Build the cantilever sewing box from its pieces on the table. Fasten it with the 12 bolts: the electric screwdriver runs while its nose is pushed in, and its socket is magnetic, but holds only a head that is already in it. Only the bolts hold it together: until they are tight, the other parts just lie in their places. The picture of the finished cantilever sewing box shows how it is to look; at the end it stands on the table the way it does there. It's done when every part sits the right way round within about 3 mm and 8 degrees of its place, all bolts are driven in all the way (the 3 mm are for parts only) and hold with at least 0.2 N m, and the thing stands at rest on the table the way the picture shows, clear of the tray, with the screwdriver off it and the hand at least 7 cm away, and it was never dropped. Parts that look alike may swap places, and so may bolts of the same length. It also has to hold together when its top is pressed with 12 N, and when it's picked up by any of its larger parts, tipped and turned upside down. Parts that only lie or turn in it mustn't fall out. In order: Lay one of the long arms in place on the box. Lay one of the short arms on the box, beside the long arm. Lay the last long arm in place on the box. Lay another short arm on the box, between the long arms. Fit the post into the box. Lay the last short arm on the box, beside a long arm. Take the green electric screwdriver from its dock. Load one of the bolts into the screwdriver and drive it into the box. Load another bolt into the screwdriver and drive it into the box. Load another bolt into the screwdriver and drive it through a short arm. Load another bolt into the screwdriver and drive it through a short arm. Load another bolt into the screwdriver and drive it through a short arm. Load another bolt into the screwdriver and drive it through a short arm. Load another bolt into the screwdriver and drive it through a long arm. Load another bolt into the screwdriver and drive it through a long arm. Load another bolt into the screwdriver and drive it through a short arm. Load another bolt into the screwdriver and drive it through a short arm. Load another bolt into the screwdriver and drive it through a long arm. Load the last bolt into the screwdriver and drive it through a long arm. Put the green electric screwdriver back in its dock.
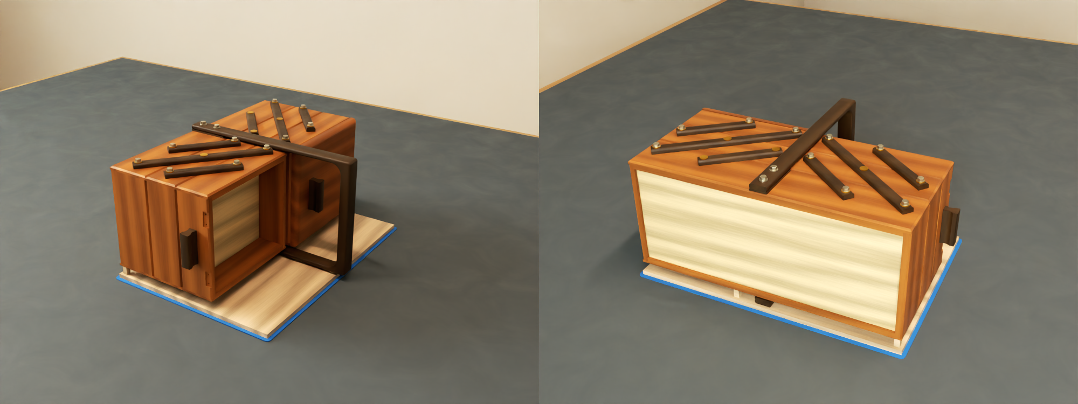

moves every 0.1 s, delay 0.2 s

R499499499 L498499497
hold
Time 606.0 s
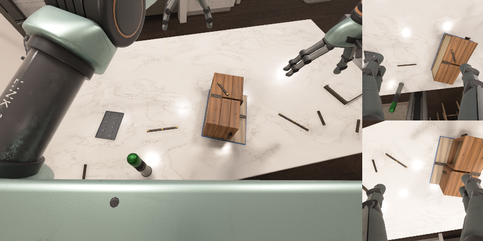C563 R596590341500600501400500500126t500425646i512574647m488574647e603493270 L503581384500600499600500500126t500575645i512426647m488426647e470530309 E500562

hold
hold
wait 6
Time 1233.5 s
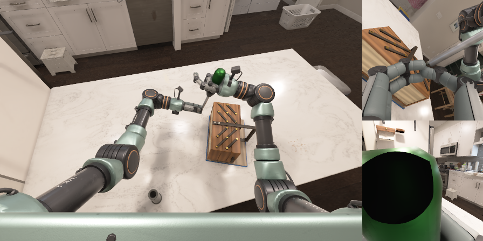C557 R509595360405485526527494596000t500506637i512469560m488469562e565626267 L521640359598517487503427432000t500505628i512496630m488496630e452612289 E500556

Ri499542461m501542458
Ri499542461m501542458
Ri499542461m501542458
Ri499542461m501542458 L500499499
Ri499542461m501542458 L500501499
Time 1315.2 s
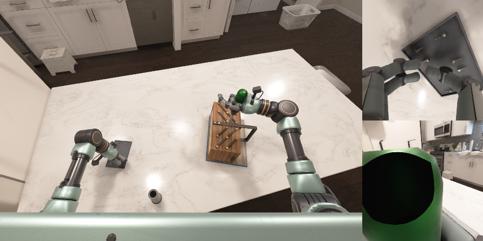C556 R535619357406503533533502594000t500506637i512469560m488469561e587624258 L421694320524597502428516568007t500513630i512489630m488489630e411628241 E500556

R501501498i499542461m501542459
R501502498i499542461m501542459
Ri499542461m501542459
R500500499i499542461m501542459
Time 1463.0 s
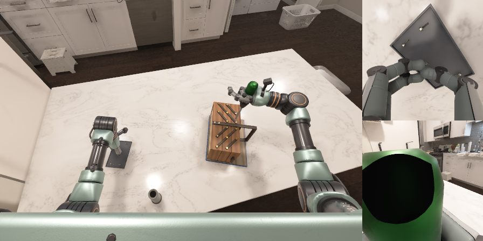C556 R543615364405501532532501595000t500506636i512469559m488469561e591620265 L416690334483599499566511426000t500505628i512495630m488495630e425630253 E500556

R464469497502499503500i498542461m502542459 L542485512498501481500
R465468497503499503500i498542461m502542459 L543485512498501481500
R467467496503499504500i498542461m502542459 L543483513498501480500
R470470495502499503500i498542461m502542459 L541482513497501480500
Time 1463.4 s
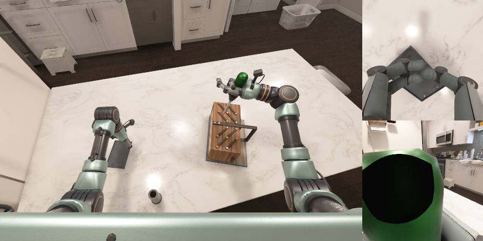C557 R529603364405495530530500595000t500506636i512469559m488469561e583622267 L433684339508600495566491425000t500505628i512495630m488495630e428628261 E500556

R474475496501499502500i498542461m502542459 L540482512497501481500
R478479497501499502500i498542461m502542459 L542482512498501480500
R483483498501499502500i498542461m502542459 L542483511498501480500
R491489498i498542461m502542459 L541483510497501481500
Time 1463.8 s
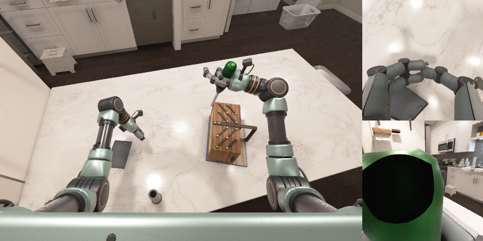C557 R516590362405488529529498596000t500506636i512469559m488469561e572624270 L453676345536593491559470425000t500505628i512495630m488495630e431626269 E500556

Ri498542461m502542459 L540482509497500481500
Ri498542461m502542459 L540482509498500481500
Ri498542461m502542459 L542482509498500481500
Ri498542461m502542459 L544482508498500481500
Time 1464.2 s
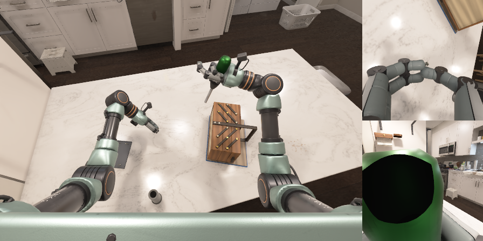C557 R511586362405486528528498596000t500506636i512469559m488469561e568624271 L471668350561578487546451426000t500505628i512495630m488495630e435622277 E500556

Ri498542461m502542459 L545482507498500481500
Ri498542461m502542459 L545482507498499481500
Ri498542461m502542459 L544481508498499482500
Ri498542461m502542459 L542480507498498482500
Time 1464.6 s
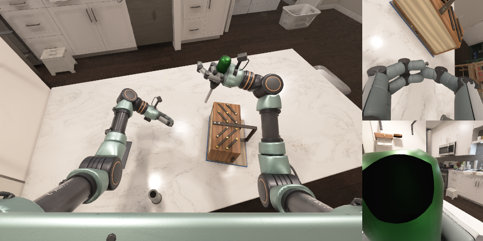C557 R511586362405486528528498596000t500506636i512469559m488469561e567624271 L490660354581557484530438428000t500505628i512495630m488495630e440618283 E500556

Ri498542461m502542459 L539480506499498483500
Ri498542461m502542459 L533482504499498486500
Ri498542461m502542459 L528484503499498488500
Ri498542461m502542459 L523486501499498490500
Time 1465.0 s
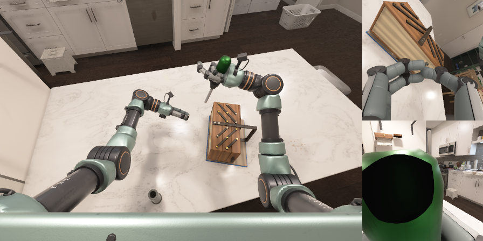C557 R511586362405486528528498596000t500506636i512469559m488469561e567624271 L509651358593533484513430430000t500505628i512495630m488495630e447613289 E500556

R499498499i498542461m502542459 L517488500499498492500
Ri498542461m502542459 L510492500
Ri498542461m502542459 L503497499
Ri498542461m502542459
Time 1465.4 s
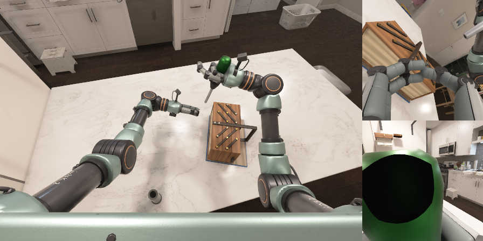C557 R511586362405486528528498596000t500506636i512469559m488469561e567624271 L519645360597518487504427432000t500505628i512495630m488495630e451610291 E500556

Ri498542461m502542459
Ri498542461m502542459
Rt500509496i498542461m502542459
Ri498542461m502542459
Ri498542461m502542459
Ri498542461m502542459
Ri498542461m502542459
Ri498542461m502542459
Ri498542461m502542459
Ri498542461m502542459
Ri498542461m502542459
Ri498542461m502542459
Ri498542461m502542459
Ri498542461m502542459
Ri498542461m502542459
Ri498542461m502542459
Ri498542461m502542459
Ri498542461m502542459
Ri498542461m502542459
Ri498542461m502542459
Ri498542461m502542459
Ri498542461m502542459
Ri498542461m502542459
Rt500509495i498542461m502542459
Ri498542461m502542459
Ri498542461m502542459
Ri498542461m502542459
Ri498542461m502542459
Ri498542461m502542459
Ri498542461m502542459
Ri498542461m502542459
Ri498542461m502542459
Ri498542461m502542459
Ri498542461m502542459
R499504500499502499500i498542461m502542459 L500497498
R498512503498505500500i498542461m502542459 L500496498
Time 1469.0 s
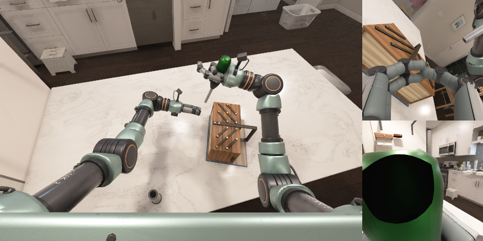C557 R511586362405486528528498596000t500507636i512469559m488469561e567624271 L520645360598517487504427432000t500505628i512495630m488495630e451609292 E500556

R499515506497507501500i498542461m502542459 L500496498
R502514509496508502500i498542461m502542459 L500496498500500499500
R503512509496507502500i498542461m502542459 L500496498
R503510506497506501500i498542461m502542459
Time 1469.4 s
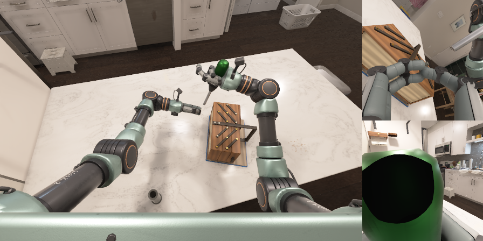C557 R511591364407485534534501594000t500507636i512469559m488469561e566626268 L520644360598517487504427432000t500505628i512495630m488495630e451610291 E500556

R502507503497504500500i498542461m502542459 L500497498
R500503500498503500500i498542461m502542459
R498500499i498542461m502542459 L499498498
Ri498542461m502542459
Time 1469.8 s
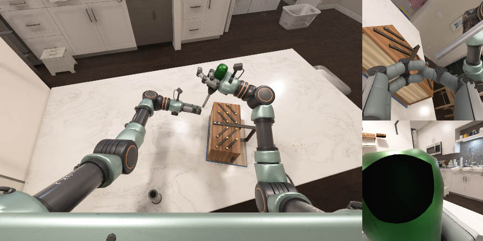C557 R513596368411484542542506591000t500507636i512469559m488469561e565627265 L520643360598517487503427432000t500505628i512495630m488495630e451610291 E500556

Ri498542461m502542459
Ri498542461m502542459
Ri498542461m502542459
Rt500508496i498542461m502542459
Ri498542461m502542459
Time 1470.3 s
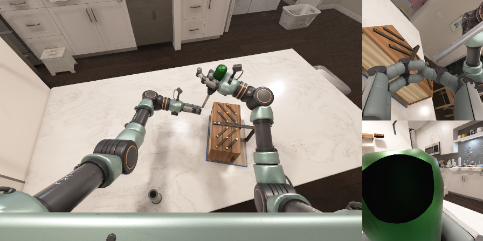C557 R512596368412484544543507590000t500507636i512469559m488469561e564627265 L520643360598516487503427432000t500505628i512495630m488495630e451610291 E500556

Ri498542461m502542459
Ri498542461m502542459
Ri498542461m502542459
Ri498542461m502542459
Ri498542461m502542459
Ri498542461m502542459
Ri498542461m502542459
Ri498542461m502542459
Ri498542461m502542459
Ri498542461m502542459
Ri498542461m502542459
Rt500508497i498542461m502542459
Ri498542461m502542459
Ri498542461m502542459
Ri498542461m502542459
Ri498542461m502542459
Ri498542461m502542459
Rt500509495i498542461m502542459
Ri498542461m502542459
Ri498542461m502542459
Ri498542461m502542459
Ri498542461m502542459
Ri498542461m502542459
Ri498542461m502542459
Ri498542461m502542459
Rt500509495i498542461m502542459
Ri498542461m502542459 L500497497501498500500
Ri498542461m502542459 L500495496
Ri498542461m502542459 L501494496500498500500
Ri498542461m502542459 L501494498500499500500
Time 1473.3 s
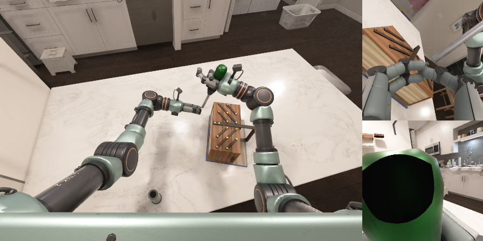C557 R512596368411484544543507590000t500507636i512469559m488469561e564627265 L520642359598517489504427432000t500505628i512495630m488495630e452611290 E500556

Ri498542461m502542459 Lt500498499i500501499m500502499
Ri498542461m502542459 L500497499
Ri498542461m502542459 L500496498i500501500
Rt500508496i498542461m502542459
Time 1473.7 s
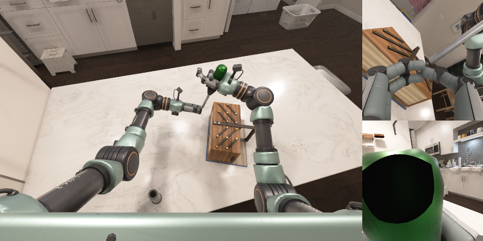C557 R512596368411484544543507590000t500507636i512469559m488469561e564627265 L521641359598517490505427432000t500505628i512496629m488495630e452613288 E500556

Ri498542461m502542459 L500498497
Ri498542461m502542459 L501498498
Ri498542461m502542459 L500498499
Ri498542461m502542459 L498498500
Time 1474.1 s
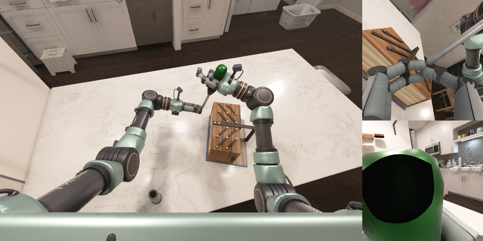C557 R512596368411484544543507590000t500507636i512469559m488469561e564627265 L521640359598517490505427432000t500505628i512496630m488496630e452613287 E500556

Ri498542461m502542459 L498498498
Rt500508497i498542461m502542459 L499499496
Ri498542461m502542459 L500499497
Ri498542461m502542459 L501498500
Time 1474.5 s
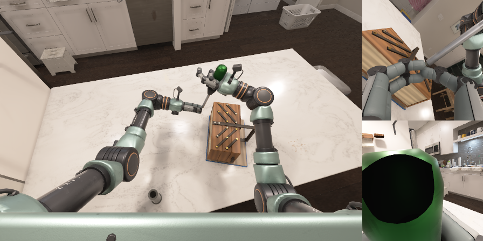C557 R512596368411484544543507590000t500507636i512469559m488469561e564627265 L521640359598517490505427432000t500505628i512496630m488496630e452613287 E500556

Ri498542461m502542459 L500498500
Ri498542461m502542459 L498498498
Ri498542461m502542459 L499498498
Rt500509495i498542461m502542459 L501498498
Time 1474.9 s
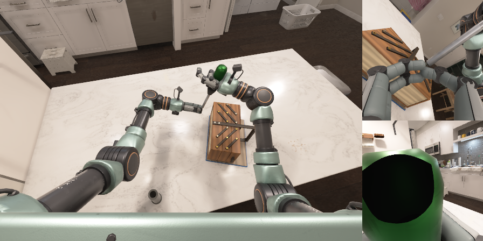C557 R512596368411484544543507590000t500506637i512469559m488469561e564627265 L521640359598517490505427432000t500505628i512496630m488496630e452613287 E500556

Ri498542461m502542459
Ri498542461m502542459 L500497499
Ri498542461m502542459
Ri498542461m502542459
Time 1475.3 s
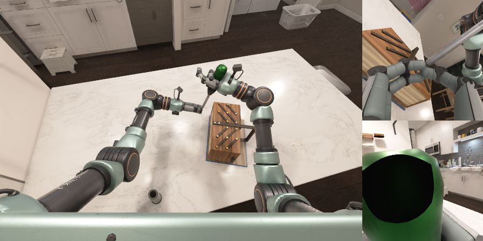C557 R512596368411484544543507590000t500506637i512469559m488469561e564627265 L521640359598517490505427432000t500505628i512496630m488496630e452613287 E500556

Ri498542461m502542459
Ri498542461m502542459 L500498498
Ri498542461m502542459
Ri498542461m502542459 L499499497
Ri498542461m502542459 L498501498
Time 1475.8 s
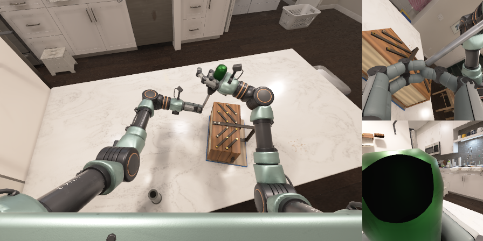C557 R512596368411484544543507590000t500506636i512469559m488469561e564627265 L521640359598517490505427432000t500505628i512496630m488496630e453613287 E500556

Ri498542461m502542459 L498503498
Ri498542461m502542459 L498503499
Ri498542461m502542459
Ri498542461m502542459 L499500498
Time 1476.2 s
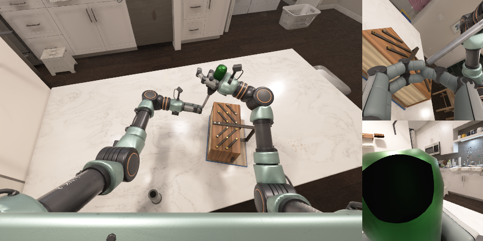C557 R512596368411484544543507590000t500506636i512469559m488469561e564627265 L521641359598517490505427432000t500505628i512496630m488496630e452613287 E500556

Ri498542461m502542459 L499500498
Ri498542461m502542459
Ri498542461m502542459
Ri498542461m502542459 Lt500499500
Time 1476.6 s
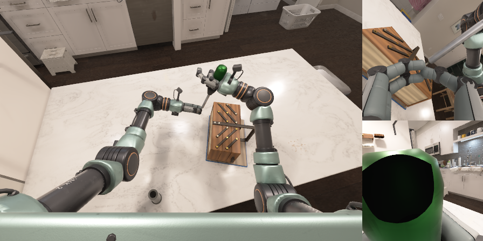C557 R512596368412484544543507590000t500506636i512469559m488469561e564627265 L521641359598517490505427432000t500505628i512496630m488496630e452613287 E500556

Ri498542461m502542459
Ri498542461m502542459
Ri498542461m502542459
Ri498542461m502542459
Ri498542461m502542459
Ri498542461m502542459
Ri498542461m502542459
Ri498542461m502542459
Ri498542461m502542459
Ri498542461m502542459
Ri498542461m502542459
Ri498542461m502542459
Ri498542461m502542459
Ri498542461m502542459
Ri498542461m502542459
Ri498542461m502542459
Ri498542461m502542459
Ri498542461m502542459
Ri498542461m502542459
Ri498542461m502542459
Ri498542461m502542459
Ri498542461m502542459
Ri498542461m502542459
Ri498542461m502542459
Ri498542461m502542459
Ri498542461m502542459
Ri498542461m502542459
Ri498542461m502542459
Ri498542461m502542459
Ri498542461m502542459
Ri498542461m502542459
Ri498542461m502542459 Li500501499
Ri498542461m502542459 Lt500501500i500499500m500499500
Ri498542461m502542459 Lt500507501i500494500m500494501
Ri498542461m502542459 Lt500510502i500491501m500491501
Ri498542461m502542459 Lt500509501i500491501m500491501
Ri498542461m502542459
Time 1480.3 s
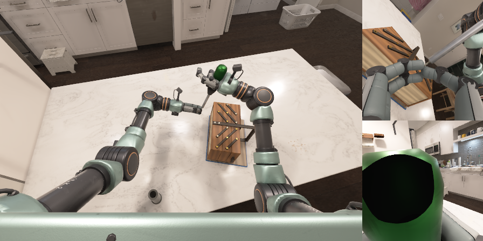C557 R512596368411484544543507590000t500506636i512469559m488469561e564627265 L521641359598517490505427432000t500508629i512493630m488493630e452613287 E500556

Ri498542461m502542459
Ri498542461m502542459 Lt500501500m500499500
Rt500509495i498542461m502542459
Ri498542461m502542459 L499500499
R500497499i498542461m502542459 L499501499
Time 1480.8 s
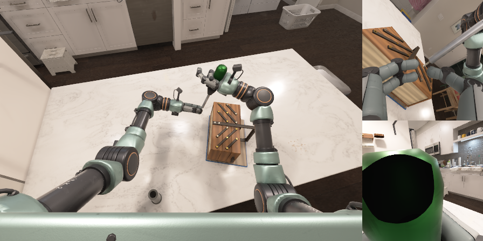C557 R512596368411484544543507590000t500506636i512469559m488469561e564627265 L521641359598517490505427432013t500515629i512486631m488485631e452613287 E500556

R500494499i498542461m502542459 L498502499
R500492498i498542461m502542459 L496504498
R501490498i498542461m502542459 L492504499
R502489499t500508496i498542461m502542459 L488503499
